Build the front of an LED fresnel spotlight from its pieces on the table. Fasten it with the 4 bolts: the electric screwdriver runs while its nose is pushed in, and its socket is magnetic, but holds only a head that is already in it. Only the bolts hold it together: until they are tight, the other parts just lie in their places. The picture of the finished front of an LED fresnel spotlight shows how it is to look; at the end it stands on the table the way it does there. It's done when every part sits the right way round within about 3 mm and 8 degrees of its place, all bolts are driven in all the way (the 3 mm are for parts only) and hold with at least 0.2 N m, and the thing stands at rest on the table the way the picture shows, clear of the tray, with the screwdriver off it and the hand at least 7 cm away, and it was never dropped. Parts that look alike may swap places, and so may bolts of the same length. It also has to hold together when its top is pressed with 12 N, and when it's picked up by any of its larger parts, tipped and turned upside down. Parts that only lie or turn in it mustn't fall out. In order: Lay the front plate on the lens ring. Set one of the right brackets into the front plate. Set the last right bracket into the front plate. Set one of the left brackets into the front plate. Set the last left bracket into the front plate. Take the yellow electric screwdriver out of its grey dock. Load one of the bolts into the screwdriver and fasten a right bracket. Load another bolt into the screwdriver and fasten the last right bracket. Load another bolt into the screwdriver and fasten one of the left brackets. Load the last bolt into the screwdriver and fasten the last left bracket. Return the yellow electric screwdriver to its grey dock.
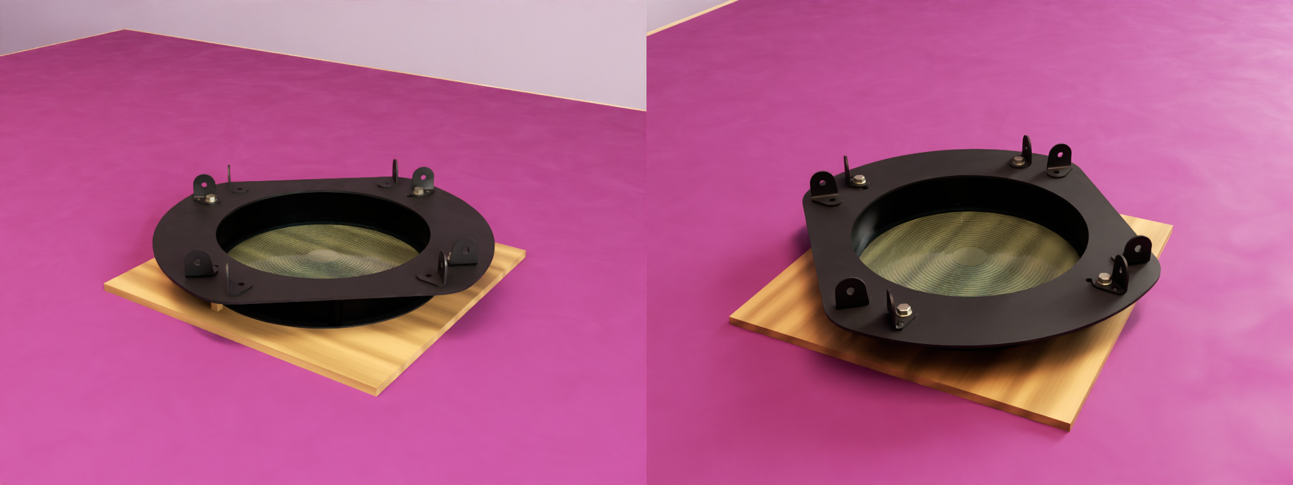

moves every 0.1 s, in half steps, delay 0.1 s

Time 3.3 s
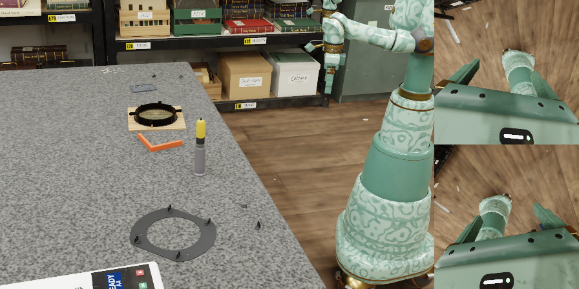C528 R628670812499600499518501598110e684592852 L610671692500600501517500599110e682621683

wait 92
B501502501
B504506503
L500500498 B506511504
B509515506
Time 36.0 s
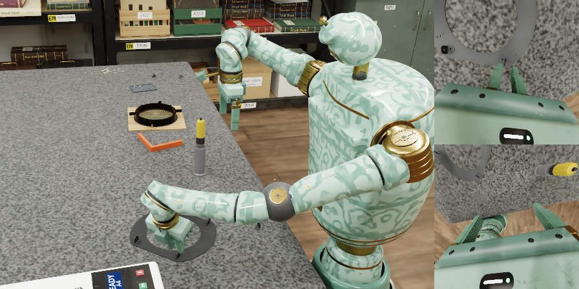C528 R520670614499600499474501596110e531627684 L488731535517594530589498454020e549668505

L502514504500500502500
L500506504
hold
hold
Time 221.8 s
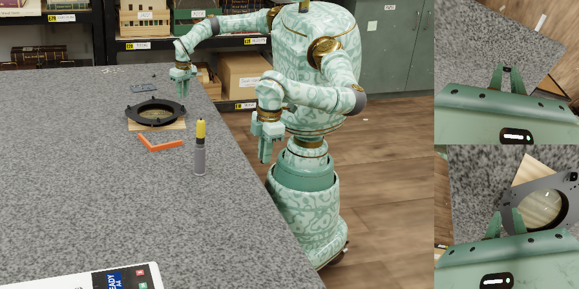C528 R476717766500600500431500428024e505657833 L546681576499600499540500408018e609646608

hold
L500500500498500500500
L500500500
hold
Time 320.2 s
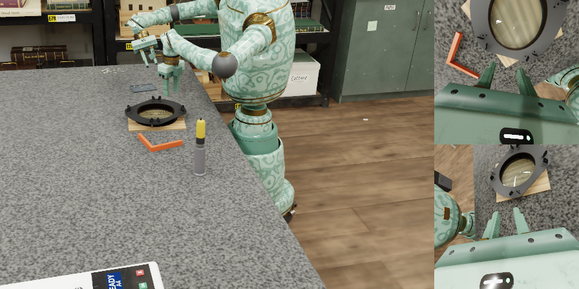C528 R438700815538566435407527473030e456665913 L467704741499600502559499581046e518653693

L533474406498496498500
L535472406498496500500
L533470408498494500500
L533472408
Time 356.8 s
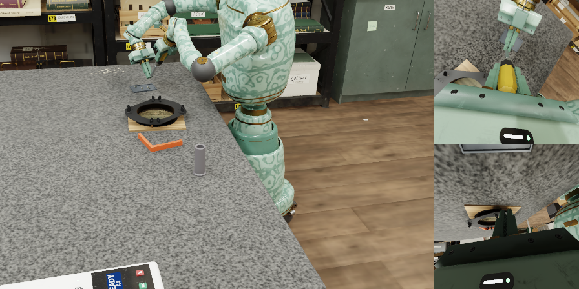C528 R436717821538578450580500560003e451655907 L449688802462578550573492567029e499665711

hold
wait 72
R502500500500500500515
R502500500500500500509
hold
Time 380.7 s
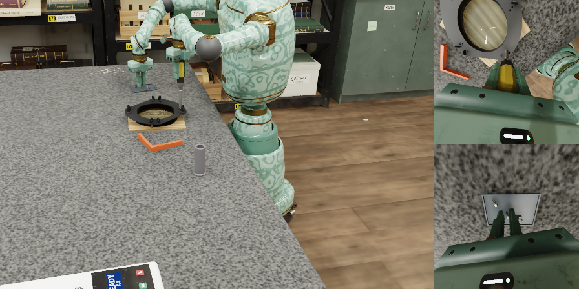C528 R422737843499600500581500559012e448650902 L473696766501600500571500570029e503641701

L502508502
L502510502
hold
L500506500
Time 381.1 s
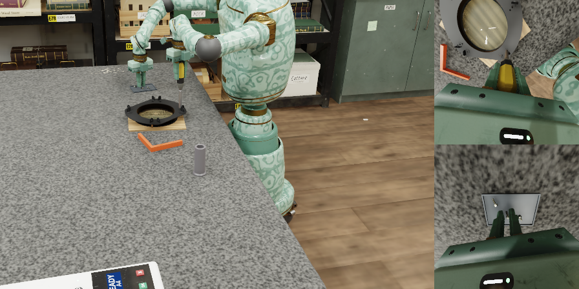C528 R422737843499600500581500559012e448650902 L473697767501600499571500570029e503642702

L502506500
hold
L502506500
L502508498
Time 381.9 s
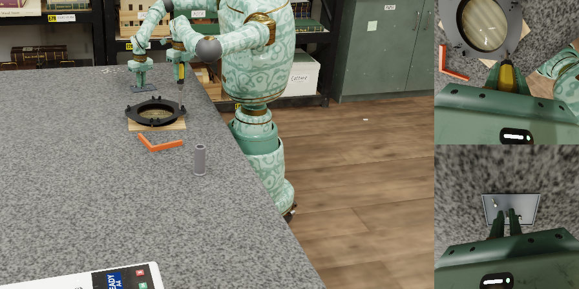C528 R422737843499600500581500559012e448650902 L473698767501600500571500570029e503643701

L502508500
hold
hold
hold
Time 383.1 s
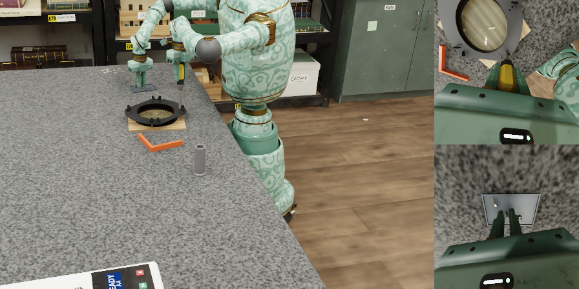C528 R422737843499600500581500559012e448650902 L473698767501600500571500570029e503643702

hold
L502508500
hold
hold
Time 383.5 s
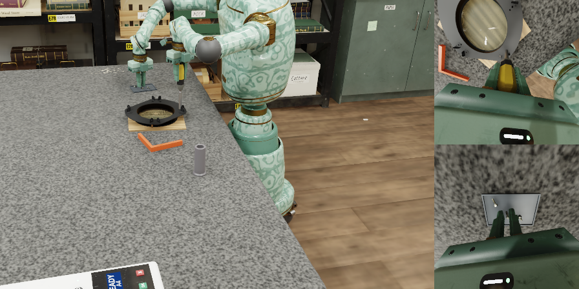C528 R422737843499600500581500559012e448650902 L473699767501600499571500570029e503643702

L502508500
hold
hold
hold
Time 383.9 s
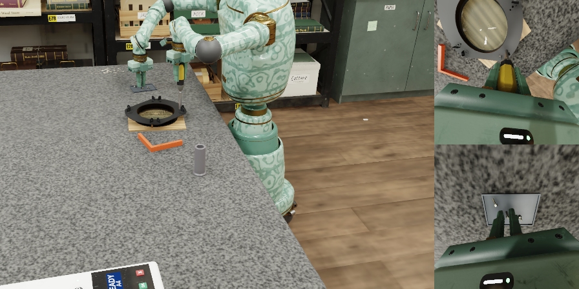C528 R422737843499600500581500559012e448650902 L473699767501600500571500570029e503643702

hold
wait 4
Le498410506
hold
hold
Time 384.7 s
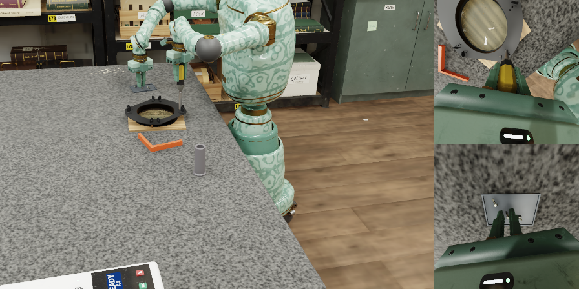C528 R422737843499600500581500559012e448650902 L473699767500600500572500570029e503637702

hold
L502506498
hold
hold
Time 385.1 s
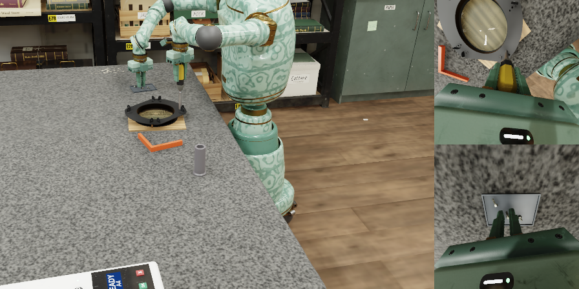C528 R422737843499600500581500559012e448650902 L473699767500600500571500570029e503632702

hold
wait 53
L502500498
L502492498
L504486498
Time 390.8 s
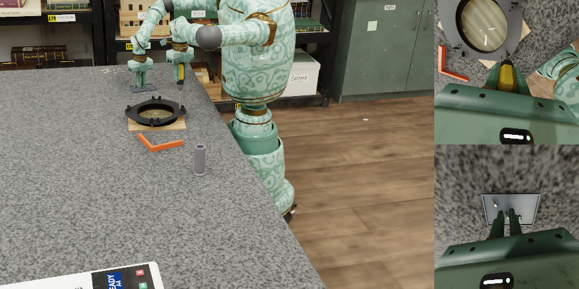C528 R422737843499600500581500559012e448650902 L473698767501600500571499570029e503632702

L504480500
L502462498
L502452500
L502458500
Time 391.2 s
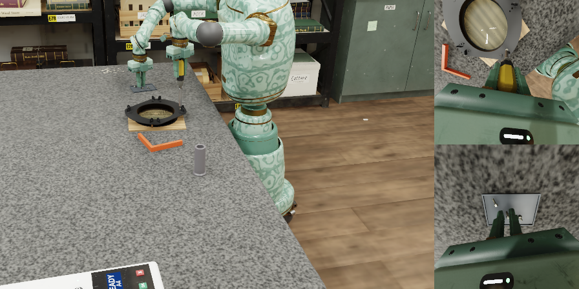C528 R422737843499600500581500559012e448650902 L473693766501600500571500570029e504628702

L500468502
L500482502
hold
L502496500
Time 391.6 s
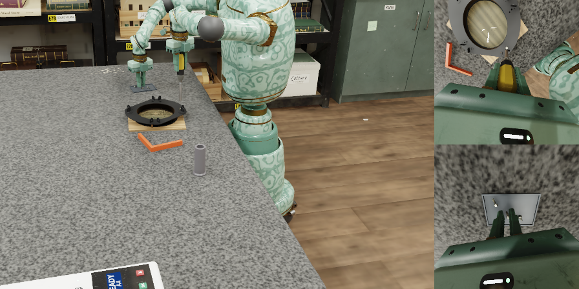C528 R422737843499600500581500559012e448650902 L474687766501600499571500570029e505624703

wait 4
R500498500500496500500
R498498502500484500500
R498498504500478500500
R498502504500484500500
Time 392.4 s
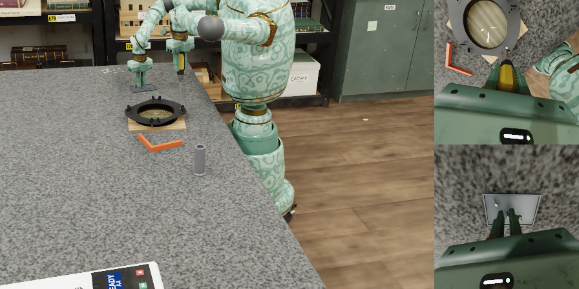C528 R422737843499600500578500563012e448650902 L474687766501600499571500570029e505624703

R500504502
R500504500
R500504500
R500506500
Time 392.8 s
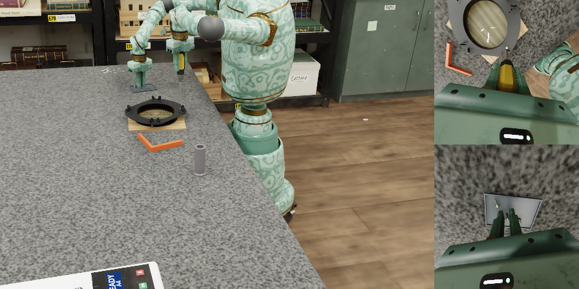C528 R421738843499600500573500568012e448651902 L473687766501600499571500570029e505624703

R500506502
R502504502
R502504502
R502506500
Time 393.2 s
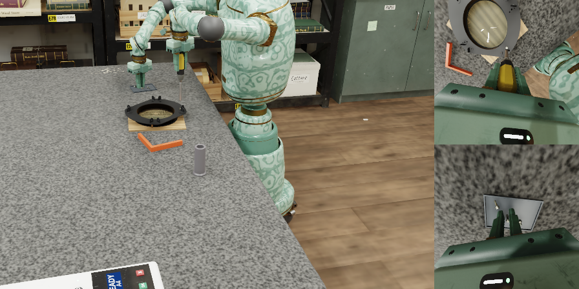C528 R421739843499600500573500568012e448652902 L473687766501600499571500570029e505624703

R502506500
R500498500
hold
hold
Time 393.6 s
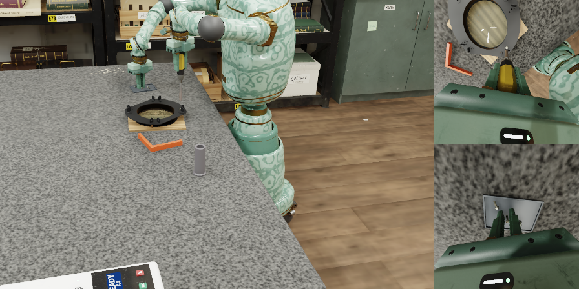C528 R421739844499600500573500568012e448652902 L474687766501600499571500570029e505624703

R502500500
hold
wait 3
R502500500500500500488
hold
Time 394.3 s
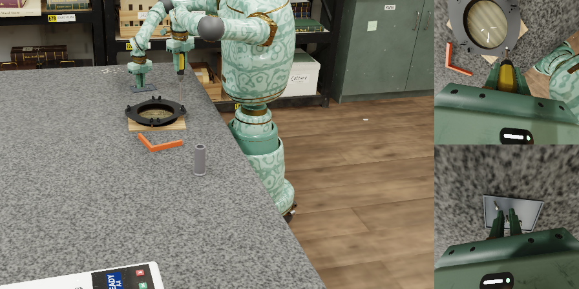C528 R421740843499600500573500568012e448652902 L473687766501600499571500570029e505624703

hold
hold
hold
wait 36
R502494500 L498496506502500502500
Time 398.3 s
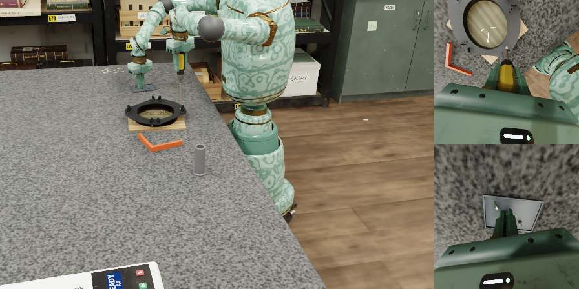C528 R421740843499600500573500568003e448652902 L474687766501600499571500570029e505624703

R500478500 L489490521510500507500
R502460498498500498500 L480486535519500515500
R505444490492500494500 L474482545525500521500
R515438477483502487500 L469478552529500523500
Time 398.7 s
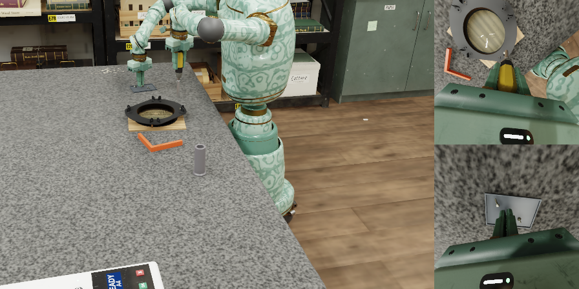C528 R421735843500600500573501568003e448650903 L471686770496600506571499570029e505625702

R528438461469506474500 L465476556531500524500
R539442446456508464500 L465476554531500524500
R541444440452510458500 L467476554531500524500
R539450440454508458500 L467476552533500524500
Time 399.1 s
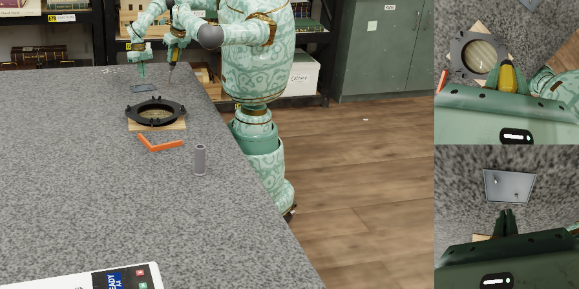C528 R427723835515597479576502565003e450648908 L463682782479594527572496569029e505631701

R537466444460506464500 L467476552533500524500
R534486452469506474500 L470480548529500523500
R524506465483504485500 L476492539519500515500
R515514481494502494500 L485502527510500507500
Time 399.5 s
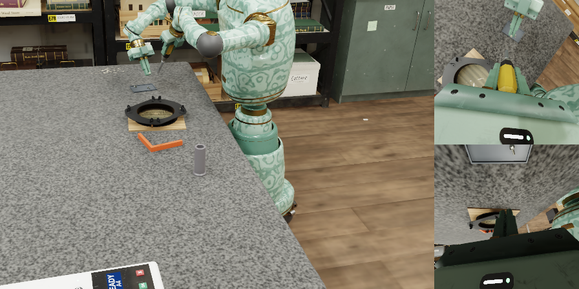C528 R434716824536580452579500561003e451653909 L456677793465581547573493568029e504639701

R508510492498500498500 L493506516504500504500
L498506508
R502500500
hold
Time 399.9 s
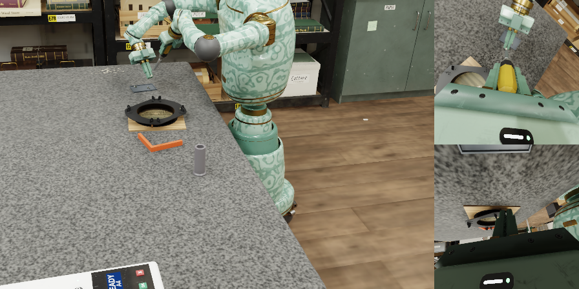C528 R436718821538578450580500560003e451655908 L454679797462578550573492568029e502642702

hold
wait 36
L500500502
L498510506
L495520512
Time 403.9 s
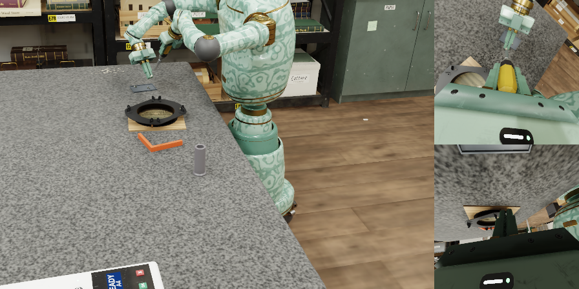C528 R436718821538578450580500560003e451656908 L454679797462578550573492568029e502643703

L489528515
L489528517
L491522514
L495516510
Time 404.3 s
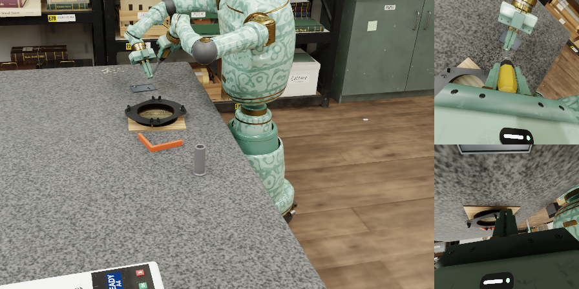C528 R436718821538578450580500560003e451656908 L451685800462578550573492568029e499647706

L496510506
R500498500 L498506504502498500500
L498502502506492496500
L500500500508486492500
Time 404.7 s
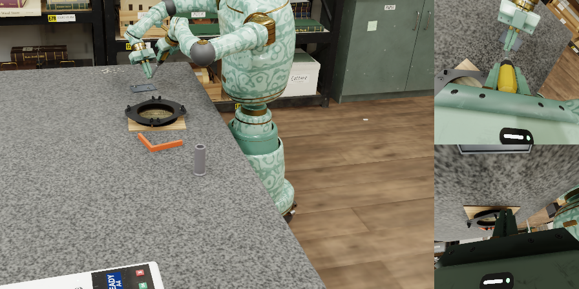C528 R436718821538578450580500560003e451655908 L450688802462578550572491569029e498648707

R502498500 L500498498507484490500
L500498500507484490500
L502500500508484492500
L502500500508484492500
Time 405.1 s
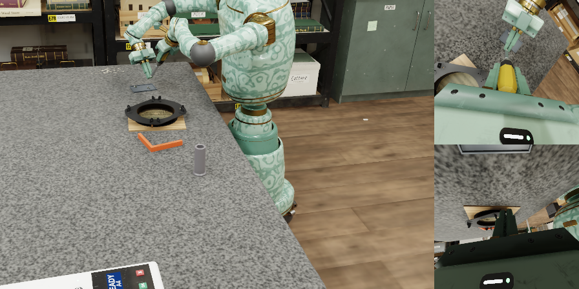C528 R436718821538578450580500560003e451655908 L450688801462578550563482576029e498648707

L504500502509484490500
L504500504509484490500
L502498504507484490500
L500498504507484490500
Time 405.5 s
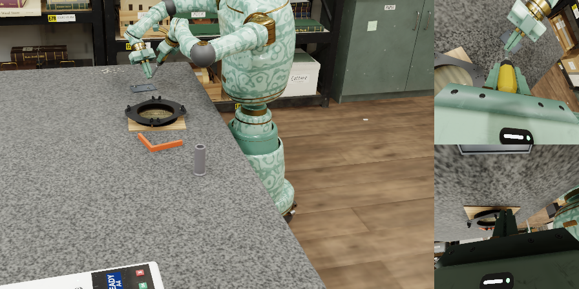C528 R436718821538578450580500560003e451655908 L450688802461577550553474581029e498649707

L500496504509484490500
L498496504509482490500
L496498502507484490500
L496500498507484490500
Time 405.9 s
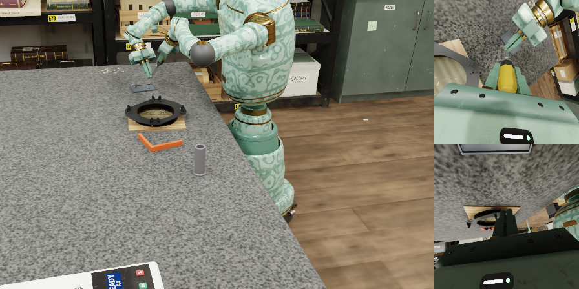C528 R436718821538578450580500560003e451655908 L450688802461578550539464585029e498648707

L498500496509484490500
L500500498506490496500
L502502502491520514500
L504502504476550533500
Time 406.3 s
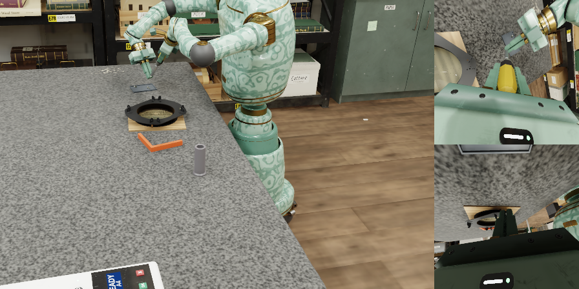C528 R436718821538578450580500560003e451655908 L450688801462577550529458586029e498649707

L502502502468564542500
L502500502466568544500
L502498500466568544500
L502498500466566542500
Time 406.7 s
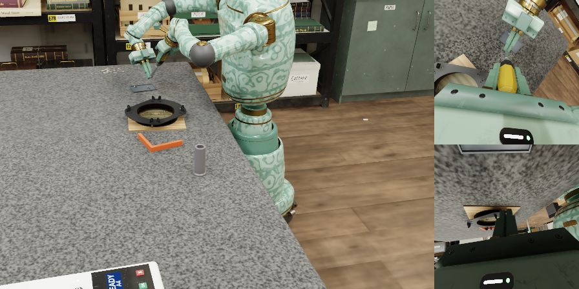C528 R436718821538578450580500560003e451655908 L450688802461577550575494566029e498649707

L500498500466566542500
L500498502474554535500
L502498502496508504500
L502498500519460475500
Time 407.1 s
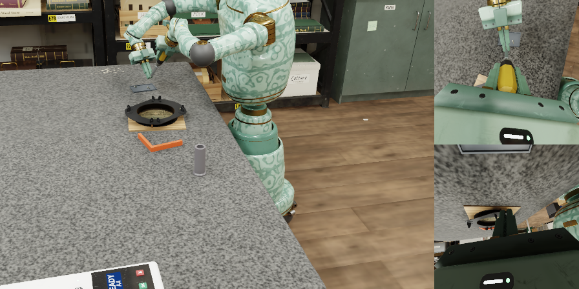C528 R436718821538578450580500560003e451655908 L450688802462578550592525531029e498648707

L502500500532436460500
L502500500530440462500
L500498502519464475500
L500498502
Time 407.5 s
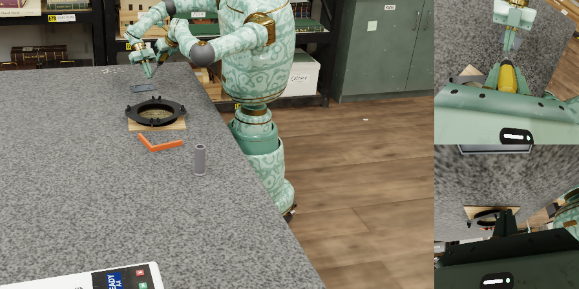C528 R436718821538578450580500560003e451655908 L450689802461577550577497564029e498649707

hold
hold
L502498500500500500500
hold
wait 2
